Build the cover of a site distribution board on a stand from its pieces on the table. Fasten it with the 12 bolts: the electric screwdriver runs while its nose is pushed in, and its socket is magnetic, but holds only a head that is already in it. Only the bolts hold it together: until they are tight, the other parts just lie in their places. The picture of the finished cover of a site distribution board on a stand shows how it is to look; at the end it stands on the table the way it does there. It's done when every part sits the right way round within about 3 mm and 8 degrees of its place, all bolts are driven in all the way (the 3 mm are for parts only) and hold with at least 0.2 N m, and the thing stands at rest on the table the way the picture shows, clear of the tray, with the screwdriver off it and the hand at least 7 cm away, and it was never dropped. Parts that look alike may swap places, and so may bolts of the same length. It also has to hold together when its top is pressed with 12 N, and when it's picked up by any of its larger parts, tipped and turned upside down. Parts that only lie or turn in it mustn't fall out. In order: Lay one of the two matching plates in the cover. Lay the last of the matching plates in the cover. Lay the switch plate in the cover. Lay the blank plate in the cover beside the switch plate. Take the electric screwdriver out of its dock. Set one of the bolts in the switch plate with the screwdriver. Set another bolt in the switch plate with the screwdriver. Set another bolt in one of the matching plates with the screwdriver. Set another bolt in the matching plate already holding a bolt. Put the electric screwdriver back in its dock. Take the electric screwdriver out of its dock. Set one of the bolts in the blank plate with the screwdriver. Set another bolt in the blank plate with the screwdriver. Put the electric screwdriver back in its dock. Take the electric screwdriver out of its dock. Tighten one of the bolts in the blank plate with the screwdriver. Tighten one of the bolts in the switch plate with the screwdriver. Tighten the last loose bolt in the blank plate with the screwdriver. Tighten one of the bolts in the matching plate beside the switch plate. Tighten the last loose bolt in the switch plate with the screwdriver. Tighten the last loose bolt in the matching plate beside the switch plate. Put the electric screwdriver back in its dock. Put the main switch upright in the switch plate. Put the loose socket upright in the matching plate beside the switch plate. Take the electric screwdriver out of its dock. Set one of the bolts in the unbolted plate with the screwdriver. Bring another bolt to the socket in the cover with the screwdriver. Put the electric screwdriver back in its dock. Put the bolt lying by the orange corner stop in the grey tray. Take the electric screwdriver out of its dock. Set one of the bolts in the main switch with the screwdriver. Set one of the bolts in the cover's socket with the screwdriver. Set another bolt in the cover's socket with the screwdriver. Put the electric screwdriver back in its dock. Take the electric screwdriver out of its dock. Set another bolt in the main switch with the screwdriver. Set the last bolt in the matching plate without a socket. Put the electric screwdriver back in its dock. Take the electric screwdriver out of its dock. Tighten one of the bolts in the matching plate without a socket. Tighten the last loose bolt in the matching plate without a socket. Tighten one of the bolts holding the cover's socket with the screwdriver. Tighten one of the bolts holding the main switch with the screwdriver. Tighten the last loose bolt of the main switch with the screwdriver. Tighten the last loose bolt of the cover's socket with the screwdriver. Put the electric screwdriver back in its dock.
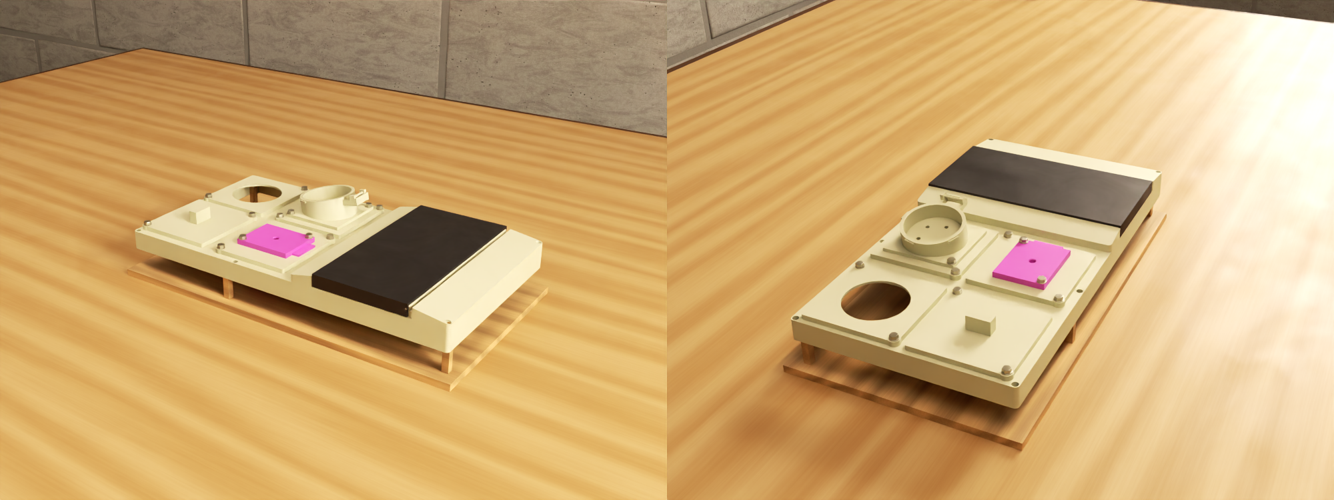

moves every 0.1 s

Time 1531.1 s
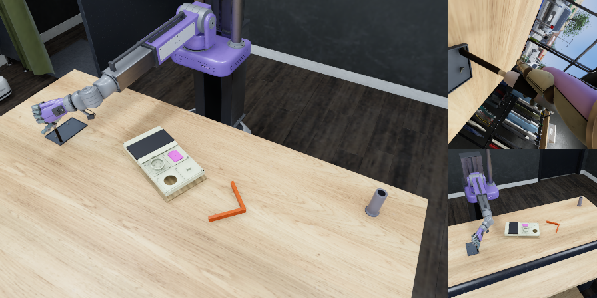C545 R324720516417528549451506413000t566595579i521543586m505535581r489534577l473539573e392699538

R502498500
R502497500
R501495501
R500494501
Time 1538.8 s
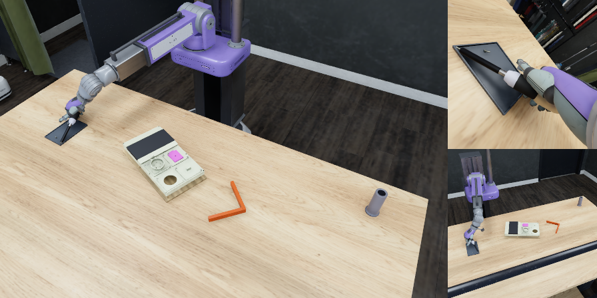C545 R344754546503600505403501523000t565596579i521543586m505535581r489533577l473539574e387702561

R497489504506499499500
R496487506506497498500
R495482507508495498500
R495478508510494498500
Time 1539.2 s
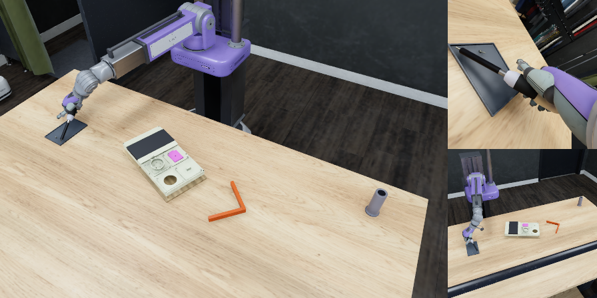C545 R342748548504599516402501518000t565596579i521543586m505535581r489533577l473539574e385697559

R496480506508495498500
R498486504505497499500
R500492503
R500496501501500500500
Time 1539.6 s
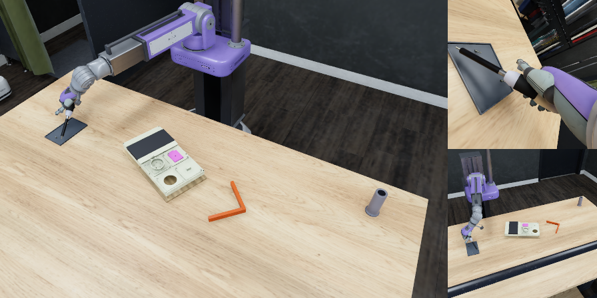C545 R342743550505597523401502514000t565596579i521543586m505535581r489533577l473539574e384693558

hold
hold
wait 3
R501498501499500500500
hold
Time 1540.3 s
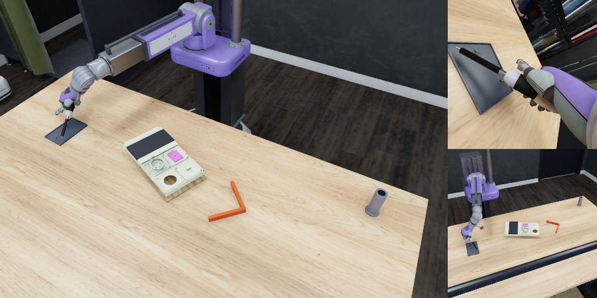C545 R342743550505597523401502514000t565596579i521543586m505535581r489533577l473539574e383693558

hold
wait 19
R500497501
R500494501
R502488498501498500500
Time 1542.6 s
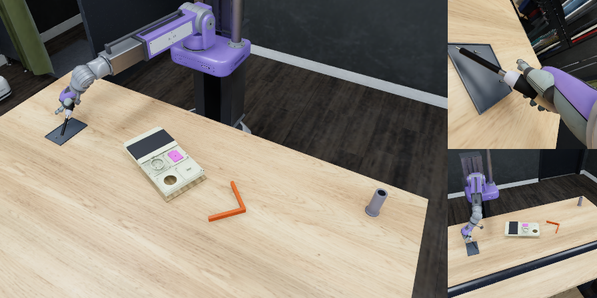C545 R342742550505597523401502514000t565596579i521543586m505535581r489533577l473539574e383692558

R505482493502496501500
R510476486504493502500
R514471479505491502500
R517468473507488503500
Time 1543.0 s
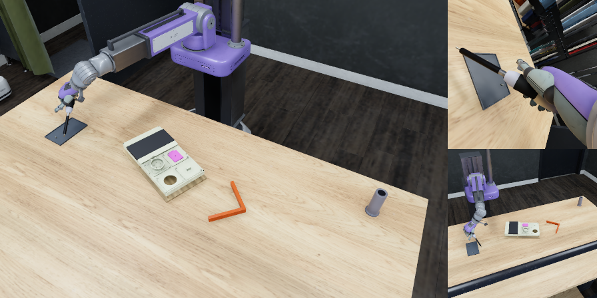C545 R346731543500595530400499503000t565596579i521543586m505535581r489533577l473539574e388685553

R519470470508486503500
R521471469509485504500
R523473469509485504500
R524477470509485504500
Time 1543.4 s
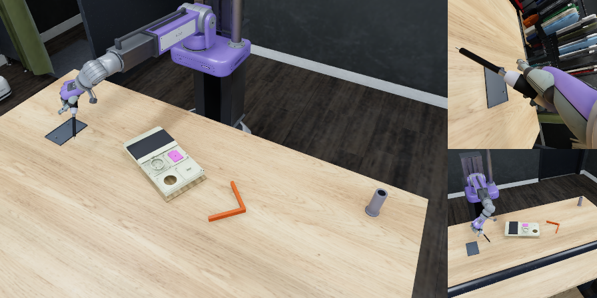C545 R355719529486590541402494480000t565596579i521543585m505535581r489533577l473539574e399678541

R525480469508485504500
R527483470508485504500
R528486471509486504500
R529488472509486505500
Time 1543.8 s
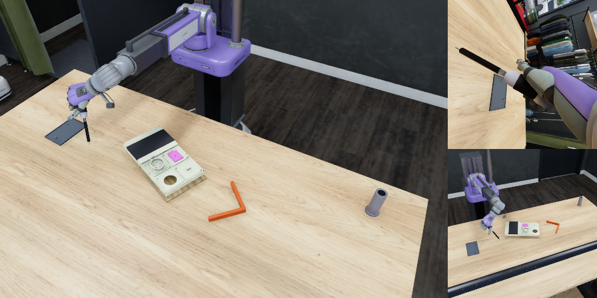C545 R366713516471582549409493458000t565596579i521543585m505535581r489533577l473539574e412675531

R530488472509486505500
R532489472509487505500
R533489472508487506500
R534489473508486506500
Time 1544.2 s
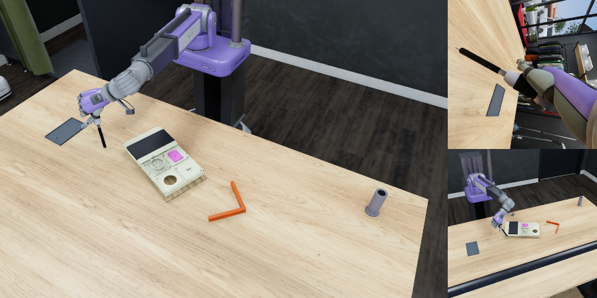C545 R379708504454572552420492440000t565595579i521542585m505535581r489533577l473539574e428675523

R535489474509486506500
R537490473509487506500
R538490473509487506500
R539490475509487507500
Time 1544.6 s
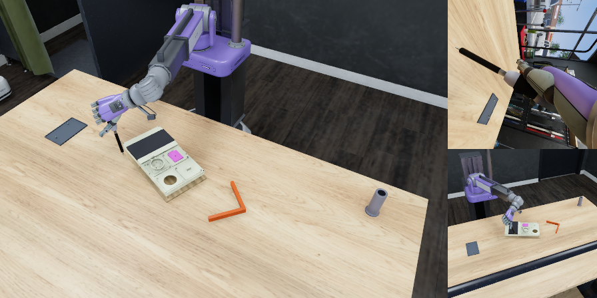C545 R394704492437559550435495424000t565595579i521542585m505535581r489533577l473539574e444675515

R541491477509487508500
R543491478509487508500
R545491478509487508500
R548492479508488508500
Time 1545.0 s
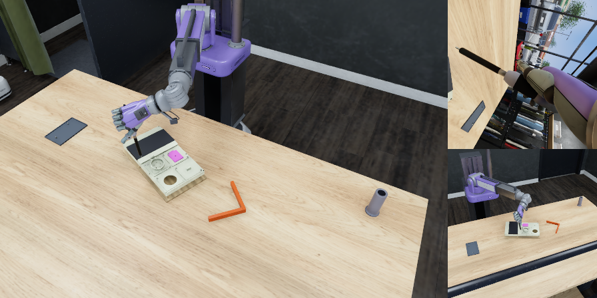C545 R413700481421543544451499413000t565595579i521542585m505535581r489533577l473539574e462677511

R549494480508488508500
R546495483507490507500
R542497486506492506500
R535499489504494505500
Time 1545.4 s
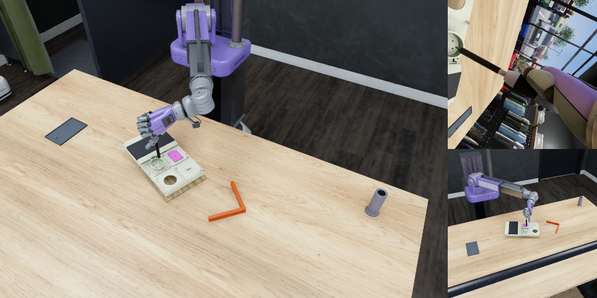C545 R432699474412530536463504407000t565595579i521542585m505535581r489533577l473539574e481680508

R525502492502496503500
R515503496501498501500
R506502499
R501500500
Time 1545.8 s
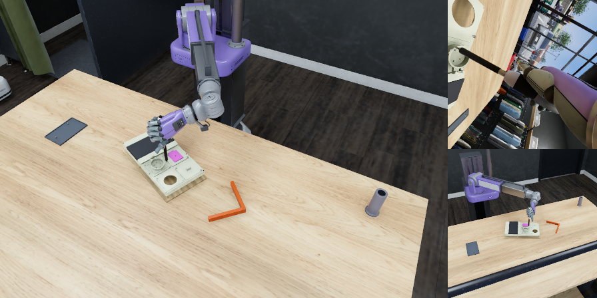C545 R437700471410527534466504406000t565595579i521542585m505535581r489533577l473539574e487683506

hold
hold
R500499502500500499500
hold
R500498501
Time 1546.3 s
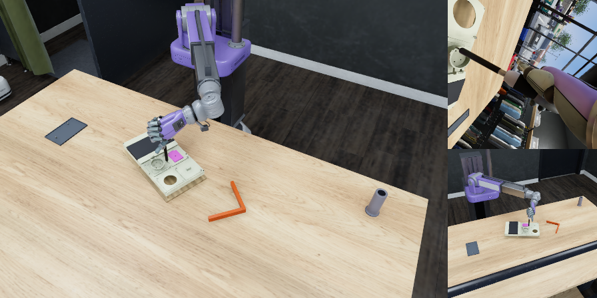C545 R437701471410528534466505406000t565595579i521542585m505535581r489533577l473539574e487683506

hold
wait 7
R498499502
R496501502
R496505501
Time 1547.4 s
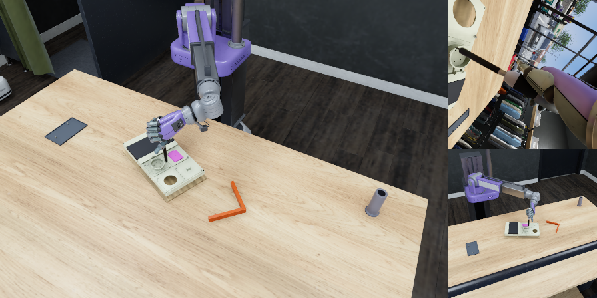C545 R436701471410528534466505406000t565595579i521542585m505535581r489533577l473539574e487683506

R496509501
R498509501
R499507501
R500504501
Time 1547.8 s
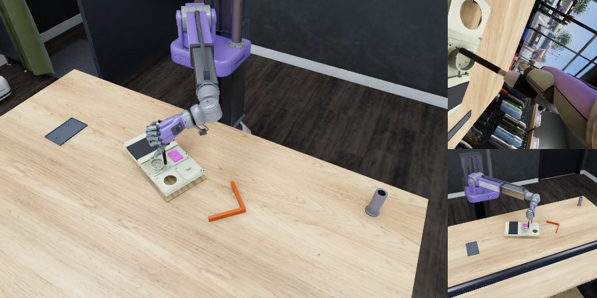C545 R436705471410527534466505406000t565595579i521542585m505535581r489533577l473539574e486687506

R499502501
R499501501
hold
R500499502
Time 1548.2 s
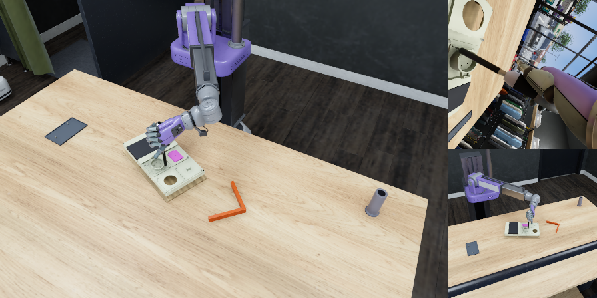C545 R435706471410528534466505406000t565595579i521542585m505535581r489533577l473539574e486688506

R500499502
R499499501
R499499501
hold
R500499501
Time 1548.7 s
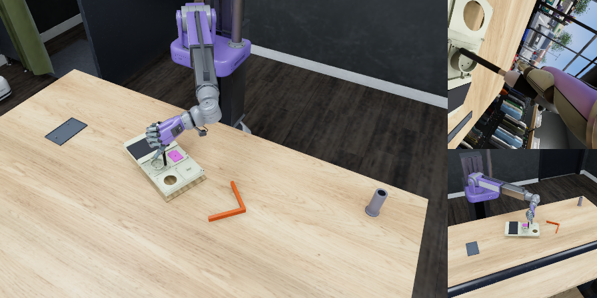C545 R435707471410528534466505406000t565595579i521542585m505535581r489533577l473539574e486688506

hold
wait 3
R500497501
R501496502
R503497503
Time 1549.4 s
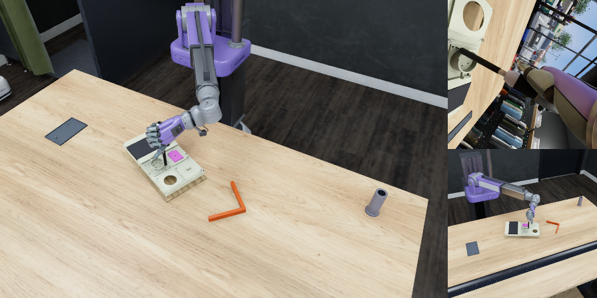C545 R436706471410528534466505406000t565595579i521542585m505535581r489533577l473539574e486688506

R503498503
R502499502
hold
R500499501
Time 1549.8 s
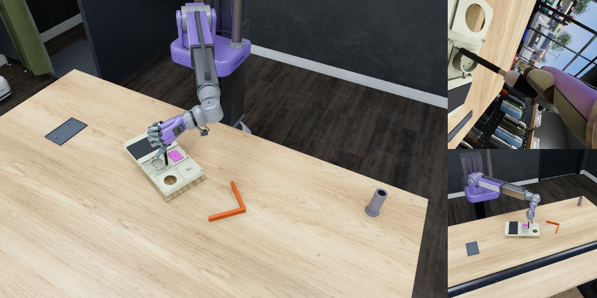C545 R437706472410528534466505406000t565595579i521542585m505535581r489533577l473539574e487688507

hold
R499499501
hold
hold
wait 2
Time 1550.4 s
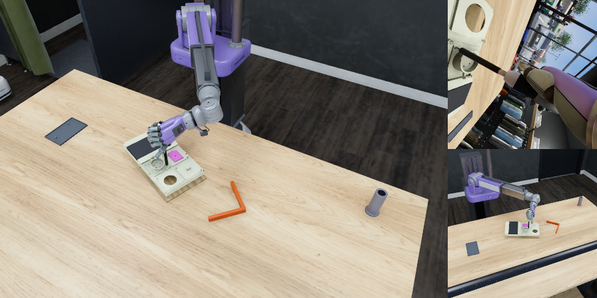C545 R437707472410528534466505406000t565595579i521542585m505535581r489533577l473539574e487688506

hold
hold
R500498502
R500497502
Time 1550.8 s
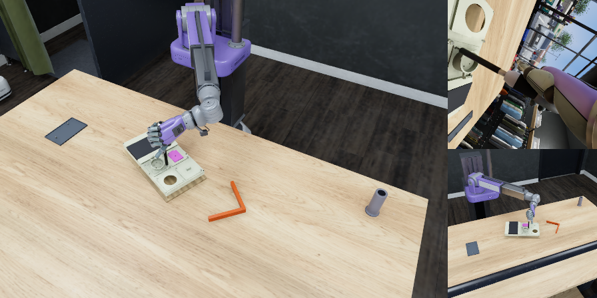C545 R437707472410528534466505406000t565595579i521542585m505535581r489533577l473539574e487688507

R499496501
hold
hold
R500500501
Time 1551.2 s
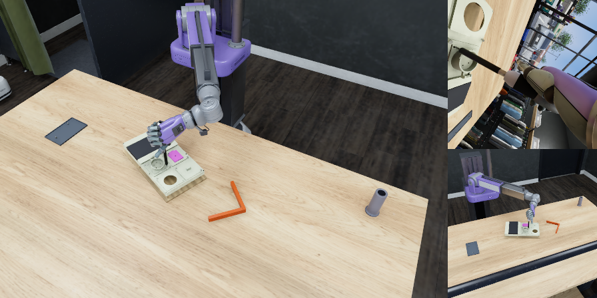C545 R436706472410528534466505406000t565595579i521542585m505535581r489533577l473539574e487687506

hold
hold
R500499502
hold
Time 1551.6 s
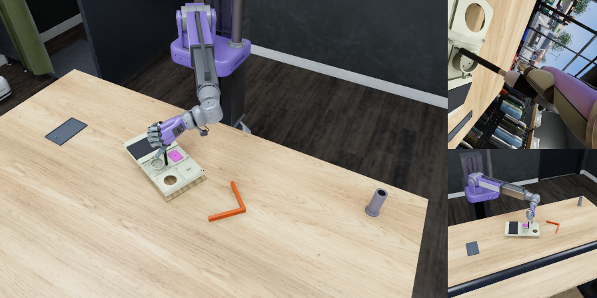C545 R436707472410528534466505406000t565595579i521542585m505535581r489533577l473539574e487688506

hold
hold
hold
hold
hold
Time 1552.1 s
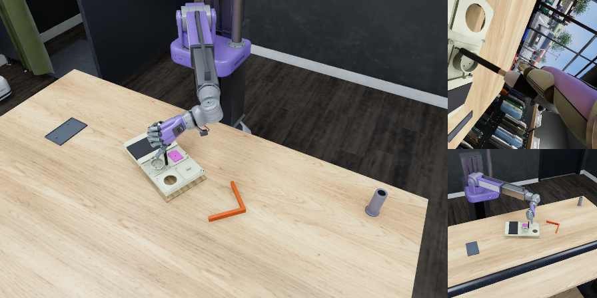C545 R437707472410528534466505406000t565595579i521542585m505535581r489533577l473539574e487688507

hold
R500498501
R500497501
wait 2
R500498502
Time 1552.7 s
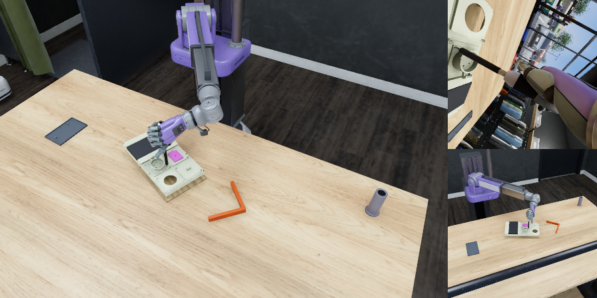C545 R437706472410528534466505406000t565595579i521542585m505535581r489533577l473539574e487688507

R500499502
hold
R499499501
R499499501
hold
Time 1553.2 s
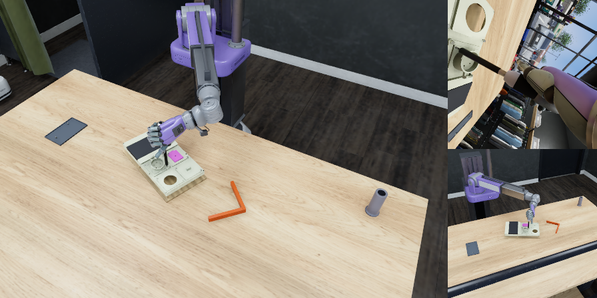C545 R436707472410528534466505406000t565595579i521542585m505535581r489533577l473539574e487688507

R500499502
hold
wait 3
R499499501
R499500500
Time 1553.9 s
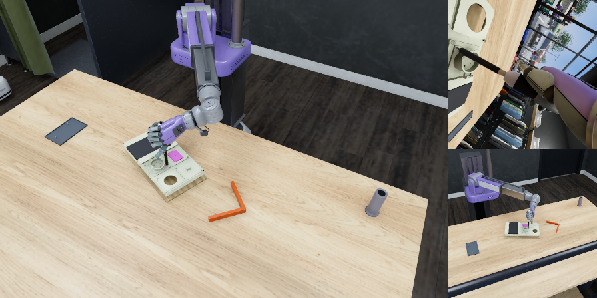C545 R436707472410528534466505406000t565595579i521542585m505535581r489533577l473539574e487688507

hold
R500500501
hold
R500500502
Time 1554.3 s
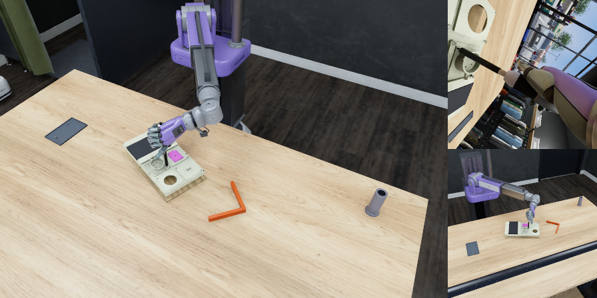C545 R436708472410528534466505406000t566595579i521542585m505535581r489533577l473539574e487689507

hold
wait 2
R500499501
hold
R500499501
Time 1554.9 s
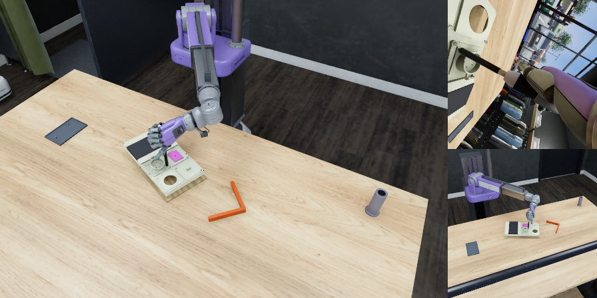C545 R437708472410528534466505406000t566595579i521542585m505535581r489533577l473539574e487689507

hold
hold
hold
hold
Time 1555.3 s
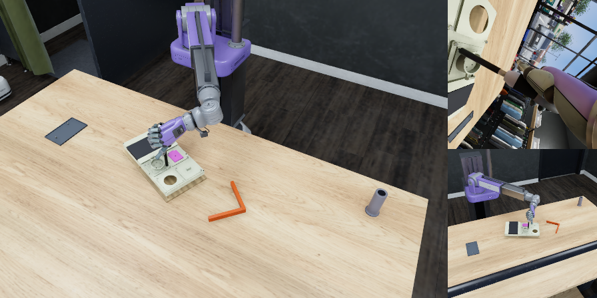C545 R437708472410528534466505406000t566595579i521542585m505535581r489533577l473539574e487689507

hold
R499500501
R498501501
R498502501
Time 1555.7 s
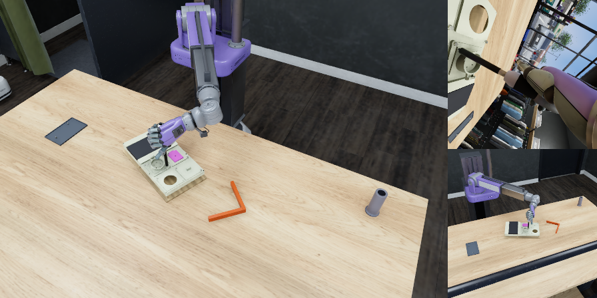C545 R436708472410528534466505406000t565595579i521542585m505535581r489533577l473539574e487689507

R498503502
R498503502
hold
hold
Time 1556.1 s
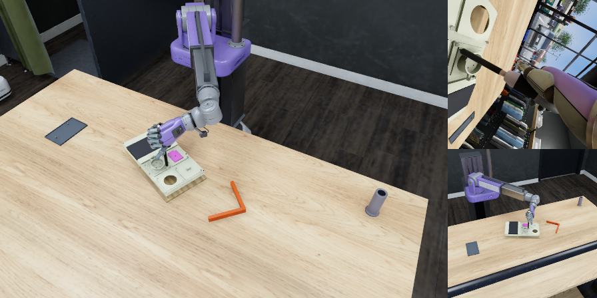C545 R436709472411529534466505406000t565595579i521542585m505535581r489533577l473539574e486690507

R499502501
hold
hold
hold
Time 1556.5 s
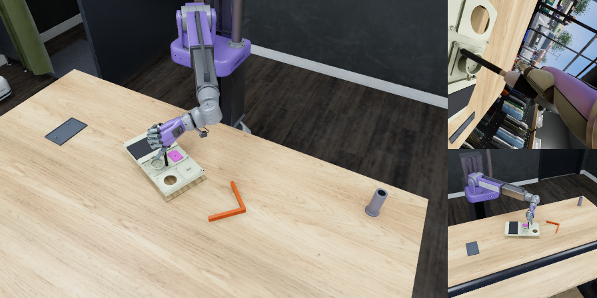C545 R436709472411529534466505406000t565595579i521542585m505535581r489533577l473539574e486690507

hold
hold
hold
hold
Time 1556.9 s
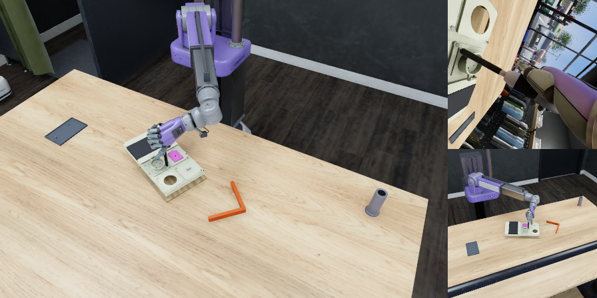C545 R436709472411529534466505406000t565595579i521542585m505535581r489533577l473539574e486690507

hold
hold
hold
hold
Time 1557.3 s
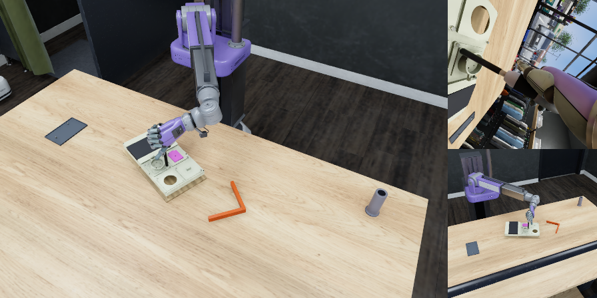C545 R436709472411529534466505406000t565595579i521542585m505535581r489533577l473539574e486690507

R499500501
R499499500
R500498500
hold
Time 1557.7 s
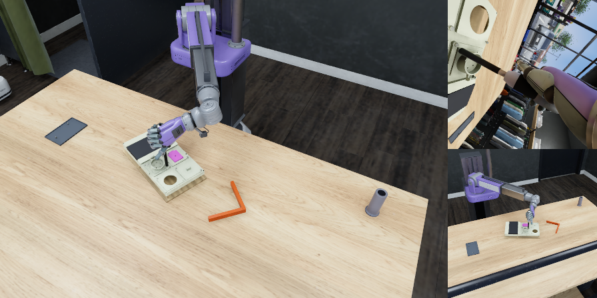C545 R436709472410529534466505406000t565595579i521542585m505535581r489533577l473539573e486690507

hold
hold
hold
hold
